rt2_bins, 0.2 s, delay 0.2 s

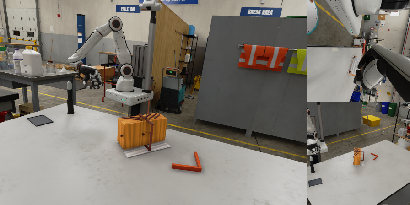R 411 24 194, 53 62 -58, -75 67 3, 0, tips 24 52 154, 26 81 156, 9 61 105, -14 57 94, -30 56 84. Base. Camera 1173 1024 503, -81 -51 -30, -56 82 10

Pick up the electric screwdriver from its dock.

0 123 100 120 138 115 112 254 128 128 128 128 128 128 128 128 128 128 128 128 128 128 128 128 128 128
